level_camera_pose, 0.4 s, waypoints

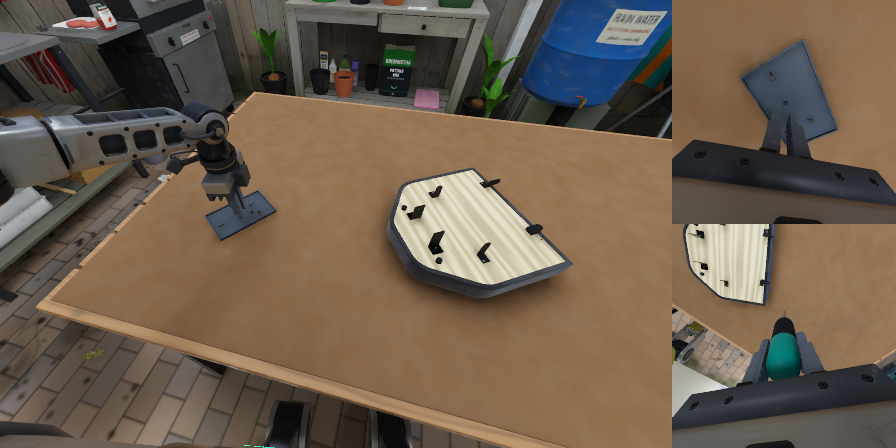R 519 66 314, -1 100 1, 77 0 64, 35. L -228 444 424, 0 100 -1, 4 0 100, 9. Base. Head 4 50. Camera 486, 0 77 64, 100 0 0
R630516329499600501577500564035 L443611356500600499504500600009 B500500500 E500500

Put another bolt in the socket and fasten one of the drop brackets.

R630516329499600501577500564025 L443618356500600500501500600010 E499500
